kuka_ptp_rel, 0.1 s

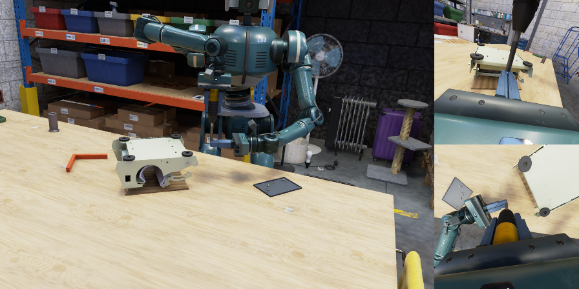R joints 106 33 -104 98 -77 83 63, 465 -128 263, -1 0 -100, -1 -100 0, 35. L joints 33 13 -54 73 -52 41 -97, 464 -119 133, 8 -100 -1, -100 -8 1, 1. Torso joints 417. Base. Camera 1680 -133 579, -94 2 -35, 0 100 6

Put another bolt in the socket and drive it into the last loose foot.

R: GRIP(0.1)
L: GRIP(0.1)
